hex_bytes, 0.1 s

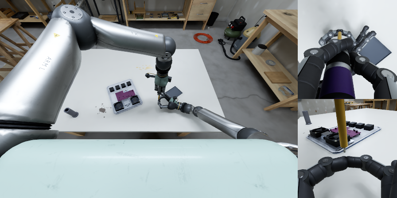R 71 679 378, -94 3 34, 34 1 94, 0, tips 0 -8 128, 23 86 142, 0 4 130, -23 79 145. L 78 542 388, 4 100 5, 30 -6 95, 24, tips 0 9 144, 23 -1 147, 0 -33 146, -23 10 141. Base. Head 0 60. Camera 748, 0 87 50, 100 0 0

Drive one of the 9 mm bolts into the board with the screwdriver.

800800800800800800FEC8008008008008008008007F17F38008008008088047CE80180A6F8ED4800800800800800800800800800800800800800800800800800
